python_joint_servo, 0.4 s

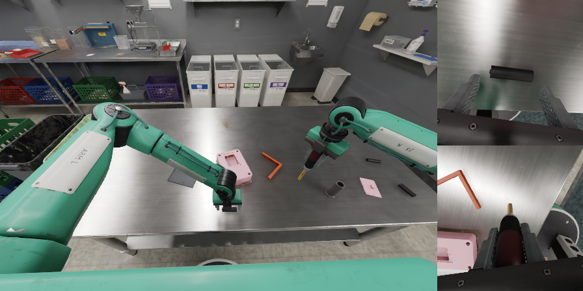R joints 67 71 -63 120 -93 98 107, 477 -369 268, -1 1 -100, -87 -50 0, 30. L joints 88 6 -123 109 74 -53 -75, 399 -56 51, -1 -10 -99, -5 -99 10, 82. Torso joints 676. Base. Camera 137 -6 709, 70 -2 -72, -3 -100 0
right.servo_j([1.169, 1.241, -1.097, 2.095, -1.631, 1.708, 1.867])
right.gripper.move(0.030)
left.servo_j([1.544, 0.101, -2.153, 1.895, 1.298, -0.929, -1.303])
left.gripper.move(0.082)
torso.move(0.676)
base.move(0.000, 0.000, 0.000)

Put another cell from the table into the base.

right.servo_j([1.169, 1.239, -1.099, 2.096, -1.632, 1.708, 1.869])
right.gripper.move(0.010)
left.servo_j([1.521, 0.010, -2.172, 1.793, 1.369, -1.012, -1.335])
torso.move(0.677)
